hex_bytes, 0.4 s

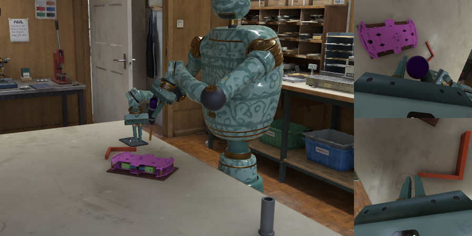R -184 570 1999, 10 93 -36, -95 -2 -31, 10. L -105 392 1788, -49 87 3, -61 -37 70, 31. Base. Camera 626, 0 23 97, 100 -1 0

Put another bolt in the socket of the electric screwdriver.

3BA7A46D482255C7B8E84800800800800800800CD8800800800
